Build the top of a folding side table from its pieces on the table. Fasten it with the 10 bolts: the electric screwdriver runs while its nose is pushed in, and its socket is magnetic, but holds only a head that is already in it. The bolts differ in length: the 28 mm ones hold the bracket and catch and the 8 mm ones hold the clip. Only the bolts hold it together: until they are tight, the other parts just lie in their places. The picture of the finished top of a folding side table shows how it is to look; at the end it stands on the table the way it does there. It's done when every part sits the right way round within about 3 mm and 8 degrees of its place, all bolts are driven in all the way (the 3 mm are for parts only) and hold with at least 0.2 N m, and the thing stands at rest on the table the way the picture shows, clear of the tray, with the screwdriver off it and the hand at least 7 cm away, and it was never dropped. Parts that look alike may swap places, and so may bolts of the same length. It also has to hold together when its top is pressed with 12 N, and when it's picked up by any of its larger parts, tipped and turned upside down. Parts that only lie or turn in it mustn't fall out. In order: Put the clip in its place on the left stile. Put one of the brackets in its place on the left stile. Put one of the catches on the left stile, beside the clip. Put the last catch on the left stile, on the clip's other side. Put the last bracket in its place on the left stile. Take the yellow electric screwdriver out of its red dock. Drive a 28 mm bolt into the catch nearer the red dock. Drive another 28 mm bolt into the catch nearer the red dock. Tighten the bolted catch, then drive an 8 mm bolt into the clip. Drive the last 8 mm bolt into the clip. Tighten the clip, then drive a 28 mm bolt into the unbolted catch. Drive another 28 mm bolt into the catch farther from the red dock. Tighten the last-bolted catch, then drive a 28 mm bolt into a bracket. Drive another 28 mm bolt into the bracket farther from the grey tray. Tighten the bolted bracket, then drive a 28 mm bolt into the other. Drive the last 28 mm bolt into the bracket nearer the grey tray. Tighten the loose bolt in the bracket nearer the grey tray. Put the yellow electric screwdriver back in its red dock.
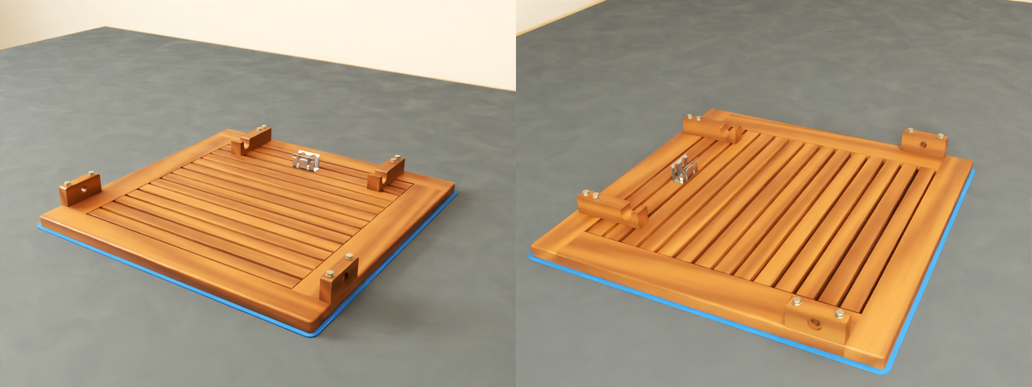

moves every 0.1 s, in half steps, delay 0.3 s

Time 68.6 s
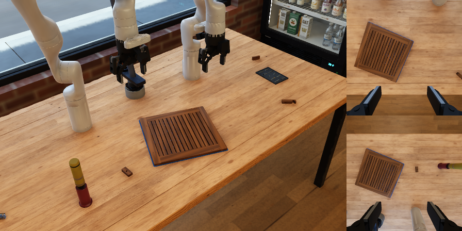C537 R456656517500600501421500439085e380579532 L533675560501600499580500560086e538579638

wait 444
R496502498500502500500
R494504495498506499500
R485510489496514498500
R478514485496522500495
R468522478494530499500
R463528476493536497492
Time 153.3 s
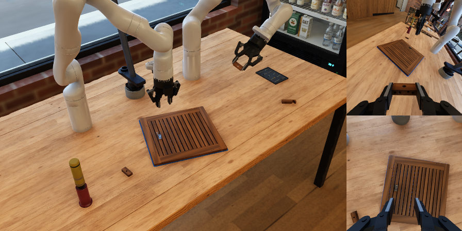C537 R483702544498598520593495536042e416587524 L565699606434555450427465558045e577592670

R504474502514536493500 L435468427469506510500
R504474500513536495500 L436468430470504508500e523520480
R504474502515536496500 L432470430470504508500
R503476504518534495500 L427472430469504510500
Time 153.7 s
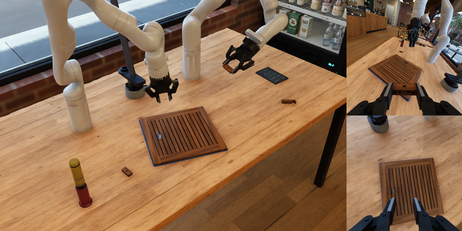C537 R483698544508596526599488513035e408583527 L553694592427541445433472568045e582595667

R504476500518534495500 L424474431467504509500
R504476502517534497503 L424474435468502507500
R504476502519534498500 L431474441472500507500
R505476503520534496497 L439478447475500506500
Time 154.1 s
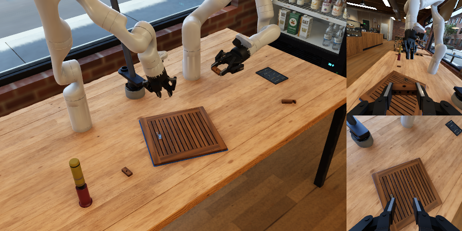C537 R484692544520592534597485482035e400580530 L537687575422521441438485577045e588601662

R505476503521532497500 L454484458480498506500
R505476503522530500493e478498500 L469488472487498505500
R504478500522530500500 L485494486
R505478503524530500500 L494500495497500501500
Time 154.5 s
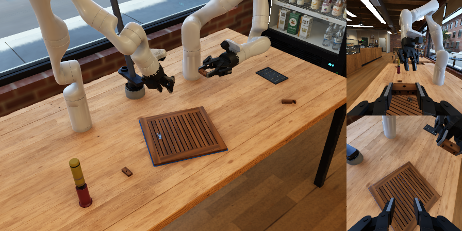C537 R485687545531587539589487457038e395578534 L523681563421506440439498580045e595610654

R505476503526530501500
R506476501526528501500 L500500500
R508476502526528501500
R508478502528528502503
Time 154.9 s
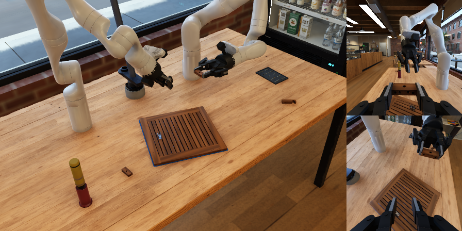C537 R486683545540581544579495439031e391578535 L519680560421502439439501579045e598614651

R508476502530526503500
R506476501530526501497
R505476503530526501500
R507478503530526503493
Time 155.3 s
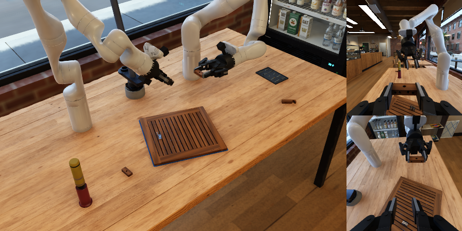C537 R487677545549571550563511423031e388577535 L519680560421501439439501579045e598614651

R512480503530524503500e489504486
R512484503530522503500
R514488504531520504500
R517490506531520504500
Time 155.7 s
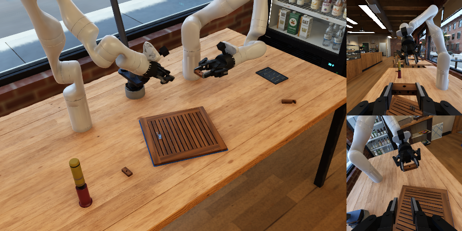C537 R488673546558561554547529417027e386578534 L519680560421501439439501579045e598614651

R520496505531518504500
R522498506531518504500
R522500504533518505500
R523502509535516506500
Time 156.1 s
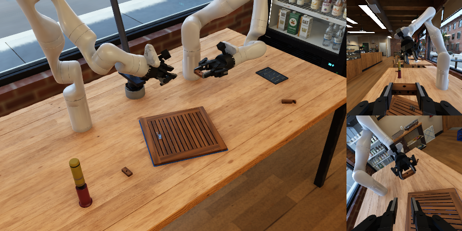C537 R491670547565551557533549419027e385579530 L519680560421501439439501579045e598614651

R522504504533514505500
R522506506535514506500
R519508507535512506500
R517512506535512506500e510540438
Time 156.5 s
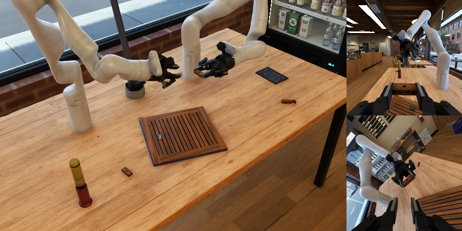C537 R496671548570539560522568430027e387583521 L519680560421501439439501579045e598614651

R517514501534512507500
R514514504534510507500
R514514504537508506500
R510516502537508506500
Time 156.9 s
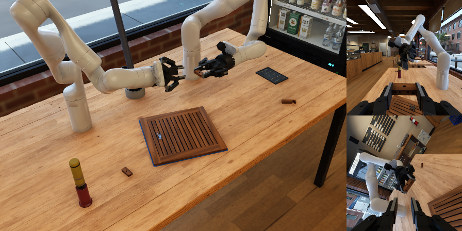C537 R500673550574527562513585448027e390590509 L519680560421501439439501579045e598614651

R510518502539506507500
R508520502539506507500
R512520503535506506500e518572438
R516516508531504504500
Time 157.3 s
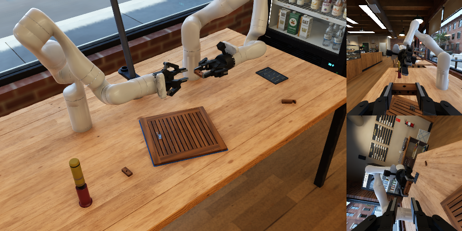C537 R503676551576514563505596471027e393600497 L519680560421501439439501579045e598614651

R521512512522502504500
R523508513514502502500
R520502514508502502500
R517500510
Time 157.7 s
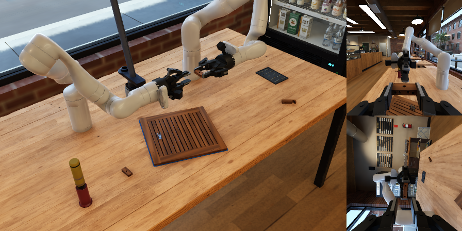C537 R505679552578503563501600494027e397614484 L519680560421501439439501579045e598614651

R510500507
hold
hold
R500500500
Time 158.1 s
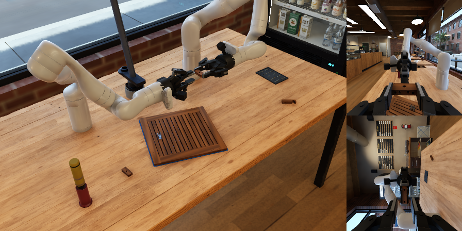C537 R509680554579499562500600501027e402619482 L519680560421501439439501579045e598614651

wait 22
R502500501
R507500503500502500500
R514498509
R517498515500504500500
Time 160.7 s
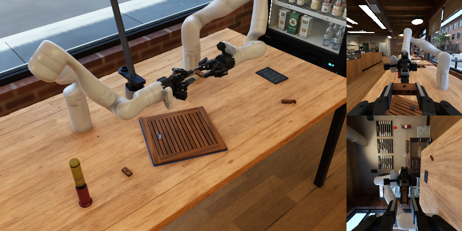C537 R510680555579500562500600501027e403619482 L519680560421501439439501579045e598614651

R521498517
R521498517
R519500511
R513500510
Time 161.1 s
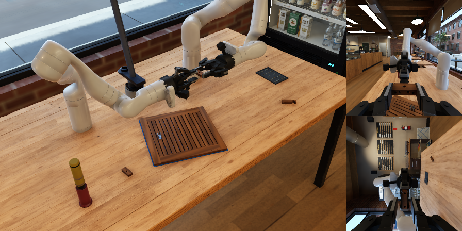C537 R513680557580500560500600501027e405619483 L519680560421501439439501579045e598614651

R508500506
hold
hold
R500500500500500500473
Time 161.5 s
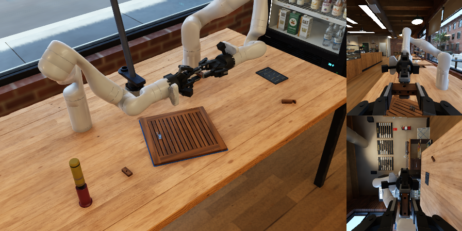C537 R516680559580500560500600501027e409620483 L519680560421501439439501579045e598614651

hold
hold
L500502500501500498500
hold
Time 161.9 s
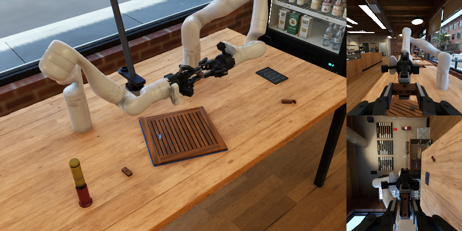C537 R517680559580500560500600501020e410620483 L519680560421501439439501579045e598614651

hold
hold
hold
hold
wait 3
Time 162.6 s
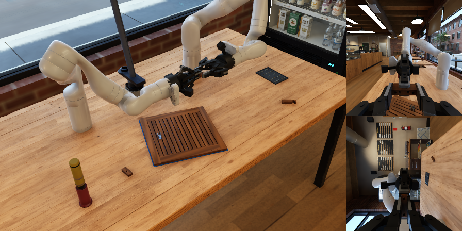C537 R517680559580500560500600501009e410620483 L519680560421502439439501579045e598614651

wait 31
L500502500500498500516
hold
R500498500500502500500
hold
R500502500
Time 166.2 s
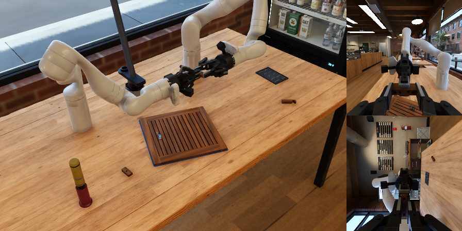C537 R517680560580500560500600501009e410620483 L519680560421501439439501579045e598614651

hold
hold
R496502498 L506500505
R491500496 L514500513
R483500490 L527498522
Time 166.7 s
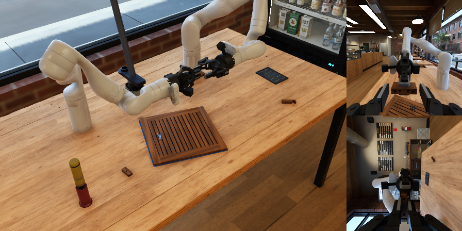C537 R517680559580500559500600501009e410620484 L519680560421502439439501579061e598614651

R477500487 L538498527
R472502480e466500493 L547502531504502497500
R472504476497498501500 L549506532509502495505
R477510474492498503500 L551514529517504493500
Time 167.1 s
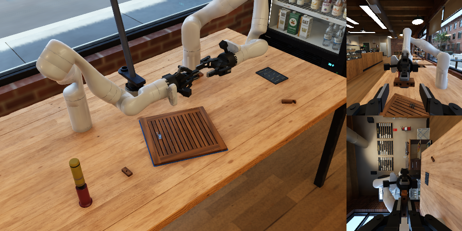C537 R514680558580500559500600501009e408619483 L523680564421502438438501579061e598614654

R487516476485498504500 L551524524524504491504
R500524478477498507500 L550530520529504490500
R509530477469496510500 L550534517533504487500
R515534478464496510500 L549536512534504485500
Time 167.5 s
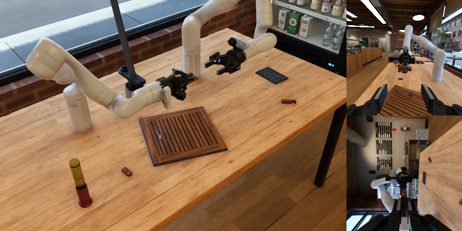C537 R509681554580502560499600498009e401618483 L532681569421508439439498579067e595609660

R520536476464496511500 L548534512534504485504
R521538479464496511500 L549532512535504483500
R520538481463494513500 L551532513535502483504
R517540479463492513500 L551530513535500483500
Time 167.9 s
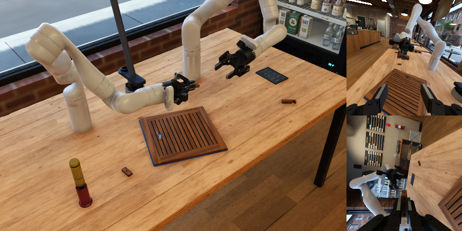C537 R510687549578518560494597478009e402609490 L543688573421527445440485579065e588602659

R517540477464490511500 L551532513534500485500
R516540476465490512500 L551532513535500483500
R516538476464490514500 L550536517535500483503
R516538476464488514500 L549532514533500482500
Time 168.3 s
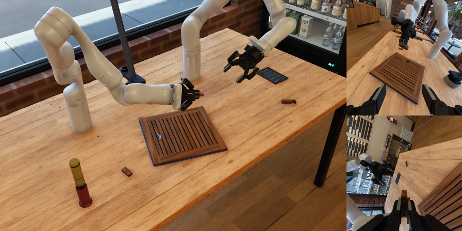C537 R515696544572542555488586450009e407601499 L555696577425550457438471573071e582597654

R515536478466486515500 L549534512533500482500
R515536478466486515500 L549532512533500482500
R516532476466486515500 L549534514533498482504
R517534479468484516500 L551530513533496482500
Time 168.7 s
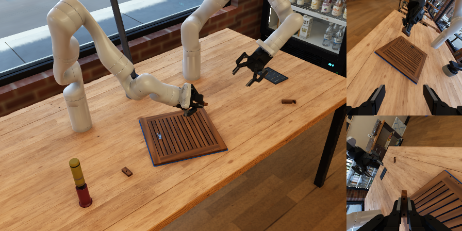C537 R518703539565559549486572432009e415596508 L564702580431565469435463566074e579596647

R516534476470482517500 L550530511534498481500
R517534479470482517500 L554532512534498481500
R517536479469482518500 L553534514532498480503e487516443
R518540480471480519500 L554534517533496478500
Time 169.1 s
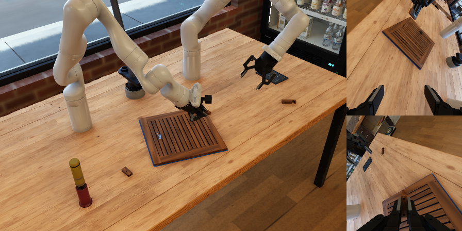C537 R521711534551577539489551415009e426594518 L577709584442580487428456554078e577598639

R517542477473480520500 L550532515533496478500
R516542476474480518500 L551532518533496478500
R515538478474478518500 L553532519531496477500
R514540476474478521500 L553534514531496477500
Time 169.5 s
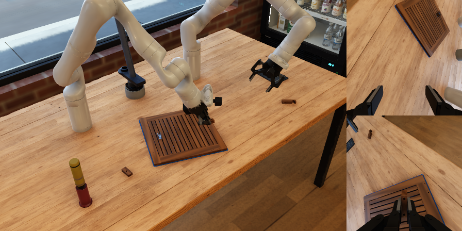C537 R525718528536589528496531405009e438596528 L588716587454589505420456541081e575601628

R516540476476478522500 L554534512531496477500
R516540476478478523500 L551534513531496477500
R516540481480478524500 L551530518532496475500
R514540485482480520500 L551530518532496475500
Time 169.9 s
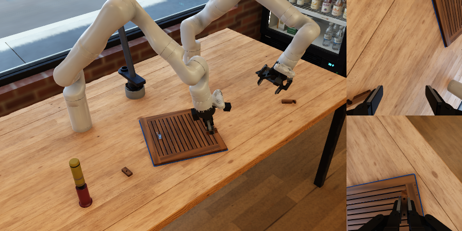C537 R528725524522596517507516401009e451602535 L598721590466592521413461530081e574607618

R510538487486484515500 L552528516529498476500
R506534492490490511500 L552528516527498475500
R503530495495494506500 L553526514527496475500
R502522501 L554528512528496474500
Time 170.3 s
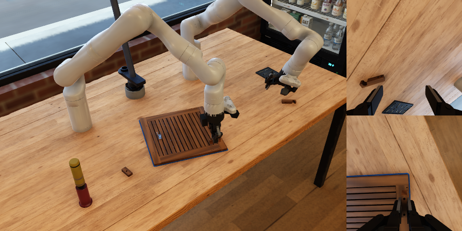C537 R532733519503600503522502403009e464613541 L611728594482589543406472518081e573616606

R500514500 L553530514528498474500
L545532513525498476500
L536530513521498479500
L525524508517500484500
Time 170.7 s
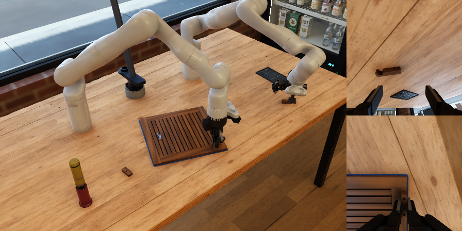C537 R533739518499600500526500403009e469619543 L622733597495581559402486511081e572628596

L516516503511502490500
L508506502504500495500
L505502504
hold
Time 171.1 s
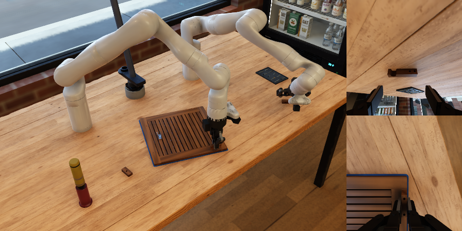C537 R532739518500600500526500403009e469619543 L629738599505572570400498509081e572641588

hold
hold
hold
hold
hold
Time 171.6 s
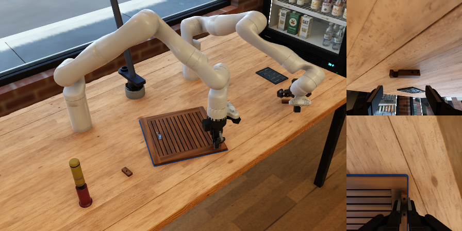C537 R532739518500600500526500403009e469619543 L630739600505571570400499508081e572643587

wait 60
R500502500 L500502500
R499504497 L500506500
R499508497 L498514499
R498508499 L498522499
R500508500 L498524499501502498500
R502506501 L499522497
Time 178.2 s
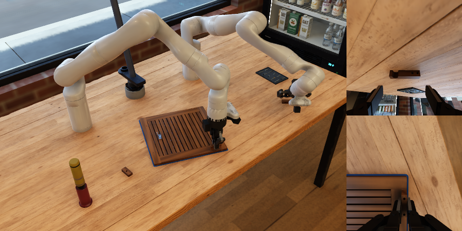C537 R532740518500600500526500403009e469619543 L630739600505571570400499508081e572643587

L499516497
L501512498
hold
hold
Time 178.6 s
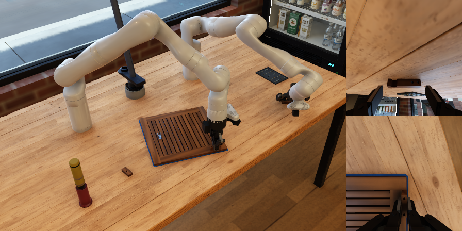C537 R532741518499600500526500403009e470620543 L629744600506571571400500509081e572646586

L500500500500500500460
L500500500500500500460
L500500500500500500460
L500500500500500500490
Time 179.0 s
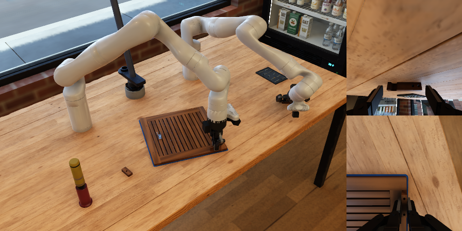C537 R532741518499600500526500403009e470620543 L629745599506571571400500509081e572647586

L500500500500500500490
L500500500500500500490
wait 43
R500502500500500500516
hold
hold
hold
hold
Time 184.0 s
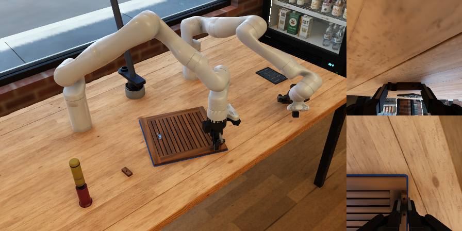C537 R532741518499600500526500403009e470620543 L629745599506571571400500509065e572647586

R501494498 L500496500
R501488498e494494493 L500490500
R501478498 L496476498498500499500
R499468497500500500505 L488462497496500500500
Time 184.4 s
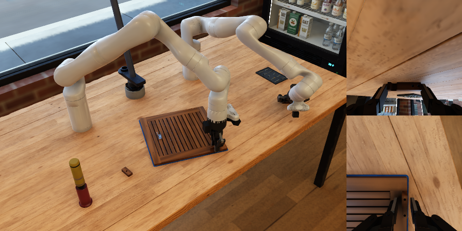C537 R532741518499600500526500403025e470620543 L629745599506571571400500509065e572647586

R495462491 L475446492490500498500
R490460480500498500509 L459438489486498498500
R475468459500496500500 L439440484479498497500
R466478446500494500507 L422450483476498495500e430388531
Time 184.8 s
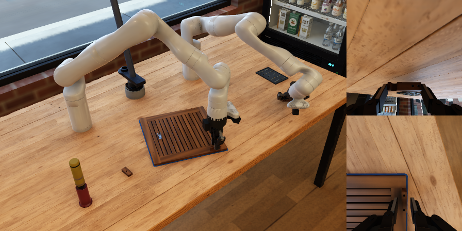C537 R532737518499600500526500403025e469618542 L628741599507571570400500509065e571642587

R452488428500494500500 L404466479474496494500
R444494418500492500503 L394480476471496495500
R434500411500492500500 L392490475471496495500
R432500415500492500504 L392496475471496495500
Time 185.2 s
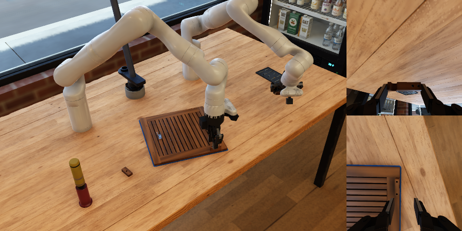C537 R528731510500600499528500404042e464614539 L616729596508580559400504508065e560621592

R429504416502492501500 L396498477473496496500
R429504417500492500505 L400498477473496496500
R428500415500492500500e455492445 L397498473473496496500
R428498419500492500504 L393498473472496498500
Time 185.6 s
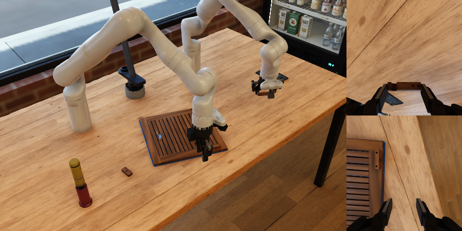C537 R517730495500600499533500406049e457611529 L597727592510589545400509504065e544603601

R425498420500492500500 L392496475472496498500
R422500425500492500504 L393494478470496497500
R420500431500492500500 L395496479470498497500
R417500432500492500507 L400502481472498498500
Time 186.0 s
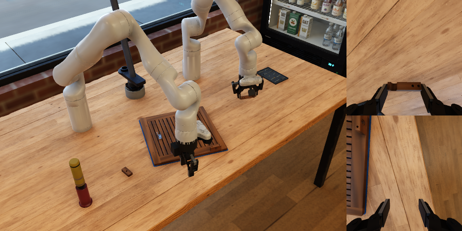C537 R500730475499600500539500408058e448609518 L573727586512596525401512498065e531592610

R415498433500492500500 L402504482472496498500
R412500434500492500506 L401504480472496498500
R412500438500492500500 L398502478472496498500
R416498444500492500500e445496467 L398504482474496499500
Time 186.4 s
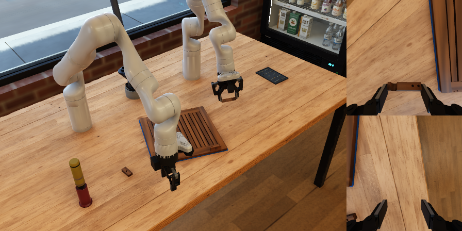C537 R486730462500600500544500410067e438608509 L553726582513599507401514494065e520584621

R419498451499492502504 L403504485474496499500
R421498456497494501500 L411500482474498499500
R429500462498494499500 L423496481477498498500
R454500476500496500500 L451498488e437506516
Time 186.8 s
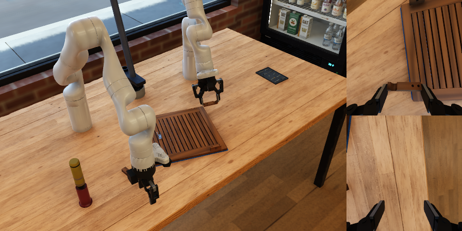C537 R466730448500600500550500414076e427607502 L530728578515598486402513487065e507581628

L483500494496500500500
Le488502501
hold
hold
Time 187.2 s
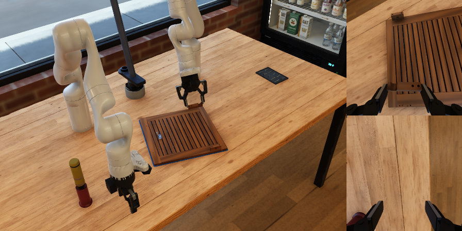C537 R452730440500600499554500416080e419607498 L515728575516595473402512484065e492582632

R502500501 Le484504501
hold
hold
L500500500e486504502
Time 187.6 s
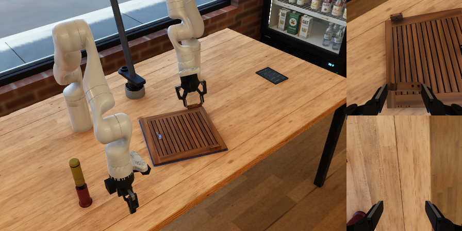C537 R451730440499600500554500416080e419607498 L514728574516595472402512484065e490582632

hold
hold
Le484504501
hold
